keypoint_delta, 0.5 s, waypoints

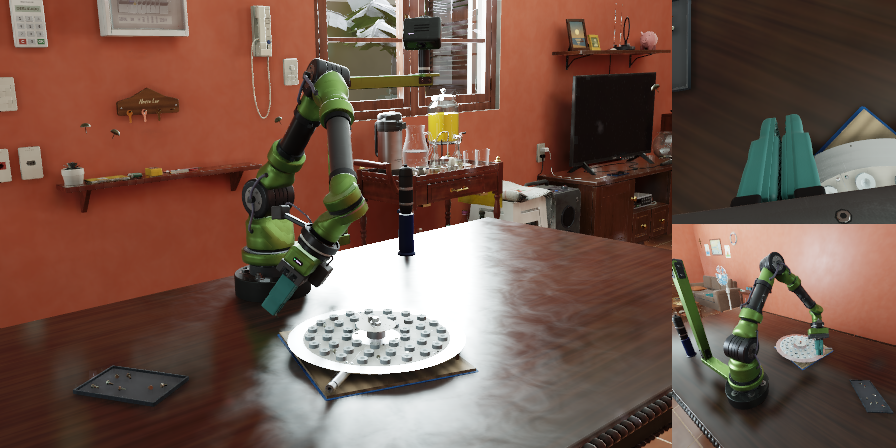R -119 378 1117, -59 80 12, 30 7 95, 6. Camera 1228, -1 21 98, 100 3 0

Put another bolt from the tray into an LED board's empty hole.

R614540557446438519440436509
